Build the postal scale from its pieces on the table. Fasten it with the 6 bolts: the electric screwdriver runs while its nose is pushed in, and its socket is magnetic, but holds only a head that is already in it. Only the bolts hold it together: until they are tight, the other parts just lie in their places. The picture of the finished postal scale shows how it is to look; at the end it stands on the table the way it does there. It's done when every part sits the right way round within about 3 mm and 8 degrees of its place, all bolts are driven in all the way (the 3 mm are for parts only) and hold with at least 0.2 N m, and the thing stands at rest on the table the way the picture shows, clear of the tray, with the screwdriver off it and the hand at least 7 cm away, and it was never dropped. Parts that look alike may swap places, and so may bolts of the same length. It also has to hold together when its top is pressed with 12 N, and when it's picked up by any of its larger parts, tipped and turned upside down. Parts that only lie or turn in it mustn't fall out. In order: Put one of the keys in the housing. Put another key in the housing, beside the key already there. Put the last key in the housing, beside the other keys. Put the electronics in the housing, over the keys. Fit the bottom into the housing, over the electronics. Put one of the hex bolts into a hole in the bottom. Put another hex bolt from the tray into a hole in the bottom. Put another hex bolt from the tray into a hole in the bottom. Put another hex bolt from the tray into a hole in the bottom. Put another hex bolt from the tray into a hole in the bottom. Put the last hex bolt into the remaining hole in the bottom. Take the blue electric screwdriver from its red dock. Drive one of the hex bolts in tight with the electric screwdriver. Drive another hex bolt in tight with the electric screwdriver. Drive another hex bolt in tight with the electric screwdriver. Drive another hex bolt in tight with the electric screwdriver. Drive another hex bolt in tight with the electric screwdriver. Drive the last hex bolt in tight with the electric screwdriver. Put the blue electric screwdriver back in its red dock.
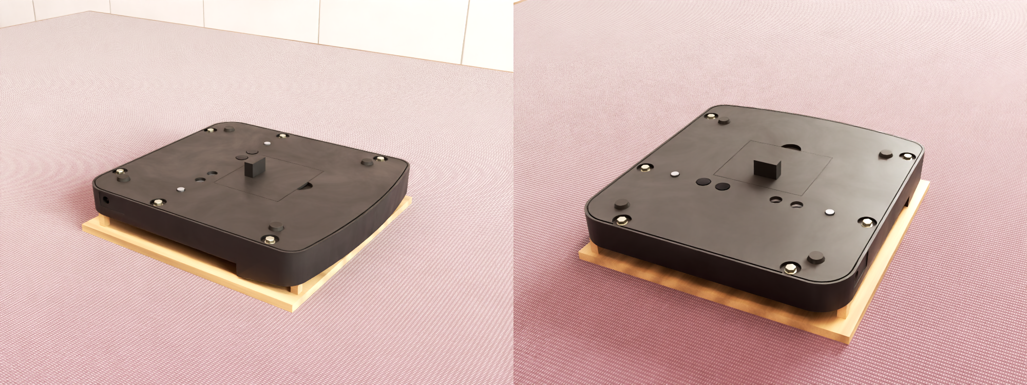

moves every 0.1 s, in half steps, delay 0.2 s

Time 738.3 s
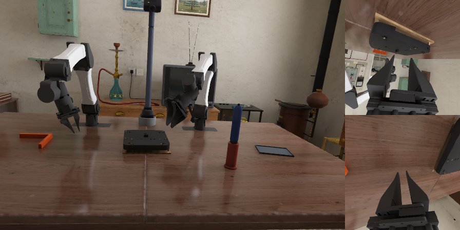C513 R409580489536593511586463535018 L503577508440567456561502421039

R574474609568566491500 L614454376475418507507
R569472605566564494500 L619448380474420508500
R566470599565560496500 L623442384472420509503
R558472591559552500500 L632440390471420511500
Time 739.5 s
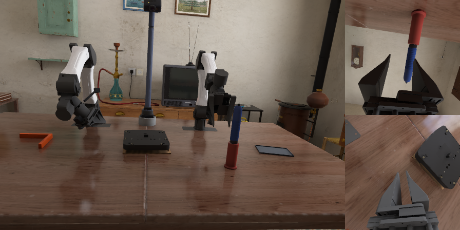C513 R425578519552575541584463460018 L554564473508544410600501509058

L529492454
L518492464
L511488474493494501500
R508488508 L511484481
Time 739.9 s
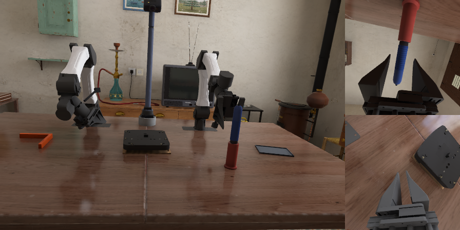C513 R425578519552575540584464459018 L559565467513542410599502516058

L510482483
hold
hold
hold
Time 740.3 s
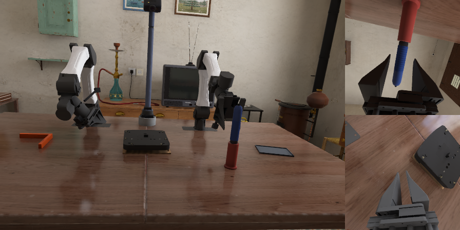C513 R425578519552575540584464459018 L559564467514542410599503516058

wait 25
L506492485497498501500
L504504482501500503500
L503510473505500504500
L505508454501500503500
L508504442498500504500
